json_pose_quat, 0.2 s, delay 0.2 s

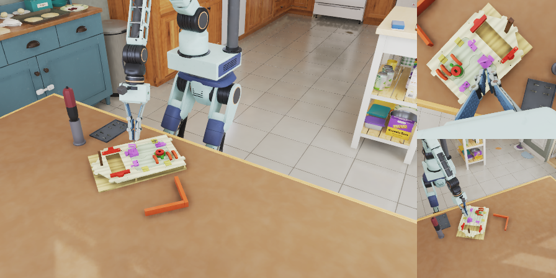R 556 101 81, 30 12 -95, 46 -89 3, 6. Base. Camera 1338 923 773, -71 -46 -54, -54 84 0
{"arm": {"position": [0.556, 0.101, 0.081], "rotation": [0.024, -0.958, -0.237, -0.162], "gripper": 0.006}, "base": [0.000, 0.000, 0.000]}

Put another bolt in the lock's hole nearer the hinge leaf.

{"arm": {"position": [0.556, 0.103, 0.070], "rotation": [0.030, -0.957, -0.235, -0.165], "gripper": 0.007}}
